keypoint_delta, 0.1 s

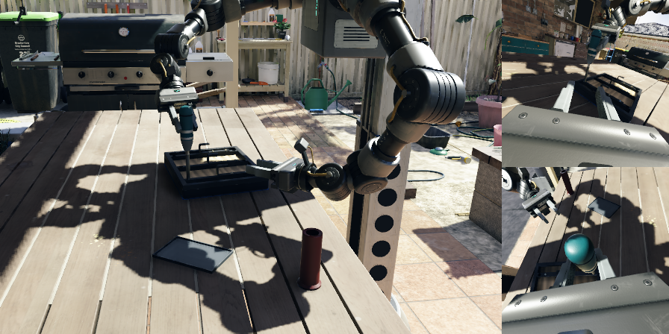R -170 350 1275, 36 64 -68, -89 1 -46, 36. L 20 412 1139, -85 2 53, 53 -1 85, 40. Base. Camera 543, 1 34 94, 100 -2 0

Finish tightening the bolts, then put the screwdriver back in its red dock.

R500499500492500496509500505 L500500500 B500500500
